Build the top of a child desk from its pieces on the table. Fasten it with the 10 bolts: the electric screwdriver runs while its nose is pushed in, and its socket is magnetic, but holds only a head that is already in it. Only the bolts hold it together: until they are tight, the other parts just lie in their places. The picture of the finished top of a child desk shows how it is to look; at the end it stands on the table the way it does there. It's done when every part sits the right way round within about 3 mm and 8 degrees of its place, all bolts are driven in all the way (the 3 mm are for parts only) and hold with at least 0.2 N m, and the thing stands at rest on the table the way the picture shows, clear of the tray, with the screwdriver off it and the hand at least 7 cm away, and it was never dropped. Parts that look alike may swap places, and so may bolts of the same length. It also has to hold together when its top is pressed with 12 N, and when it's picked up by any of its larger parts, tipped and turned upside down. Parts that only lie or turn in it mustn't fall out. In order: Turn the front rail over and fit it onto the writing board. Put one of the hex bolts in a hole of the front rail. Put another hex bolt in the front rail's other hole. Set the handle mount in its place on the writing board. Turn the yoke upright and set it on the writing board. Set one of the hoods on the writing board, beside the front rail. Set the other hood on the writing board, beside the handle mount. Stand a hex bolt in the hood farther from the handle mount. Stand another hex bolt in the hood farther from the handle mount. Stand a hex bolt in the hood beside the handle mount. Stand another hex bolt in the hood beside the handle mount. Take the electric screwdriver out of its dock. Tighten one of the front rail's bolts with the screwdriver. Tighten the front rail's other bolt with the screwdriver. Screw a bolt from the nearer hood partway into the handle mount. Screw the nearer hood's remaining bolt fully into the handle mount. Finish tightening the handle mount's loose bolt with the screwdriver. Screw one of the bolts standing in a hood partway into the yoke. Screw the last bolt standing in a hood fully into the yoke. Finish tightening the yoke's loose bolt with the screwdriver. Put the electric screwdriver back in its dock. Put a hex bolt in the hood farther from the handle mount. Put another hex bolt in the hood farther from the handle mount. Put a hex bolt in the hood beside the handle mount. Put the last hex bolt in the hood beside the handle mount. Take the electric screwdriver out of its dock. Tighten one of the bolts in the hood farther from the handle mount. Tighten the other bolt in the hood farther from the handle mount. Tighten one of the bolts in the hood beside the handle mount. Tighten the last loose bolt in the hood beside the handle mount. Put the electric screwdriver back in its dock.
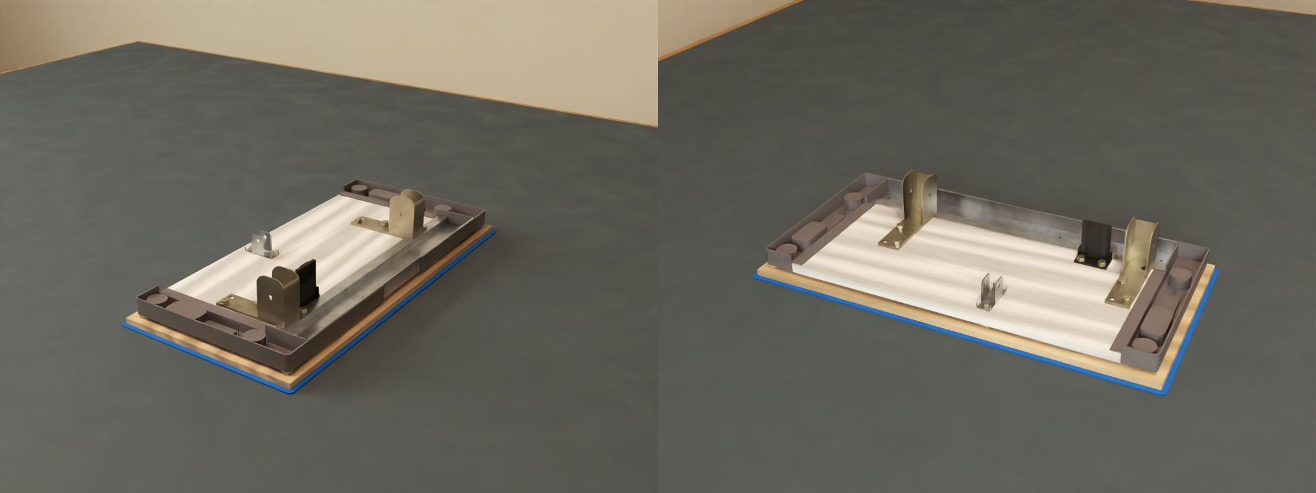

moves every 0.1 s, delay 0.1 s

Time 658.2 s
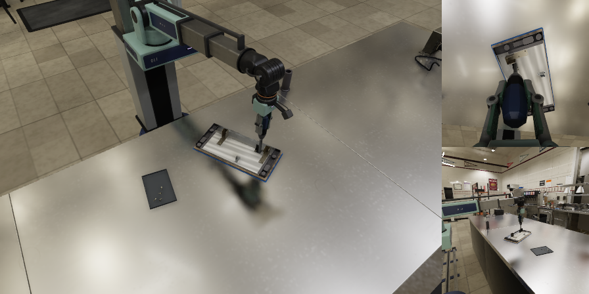C548 R538683439501600499428500431030e522629458

hold
R500505500
hold
hold
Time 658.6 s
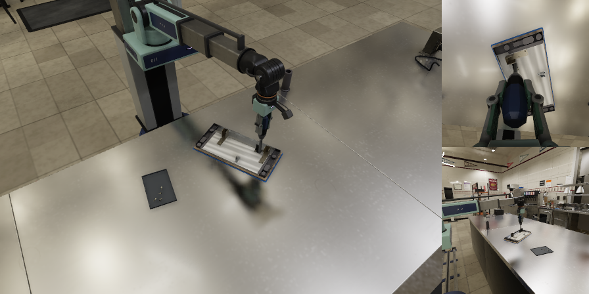C548 R538683439501600499428500431030e522629458

hold
hold
hold
hold
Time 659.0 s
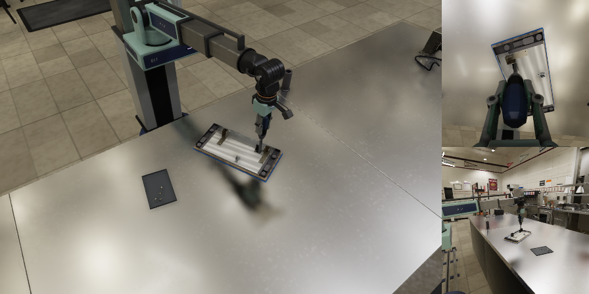C548 R538683439501600499428500431030e522629458

R500502500
R500500500
R500498500
R500498500
